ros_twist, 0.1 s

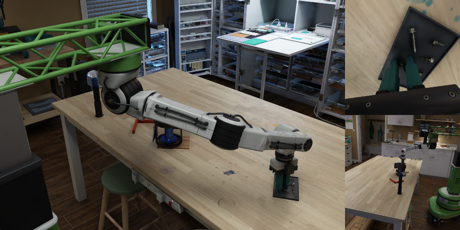R 762 -408 17, -1 -6 -100, 89 -45 2, 18. Base. Camera -337 -894 896, 64 63 -44, 69 -72 -2

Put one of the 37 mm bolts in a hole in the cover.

twist: {linear: {x: -0.005, y: 0.000, z: 0.013}, angular: {x: -0.37, y: -0.06, z: -1.09}}
gripper: {position: 0.018}
cmd_vel: {linear: {x: 0.000, y: 0.000}, angular: {z: 0.00}}
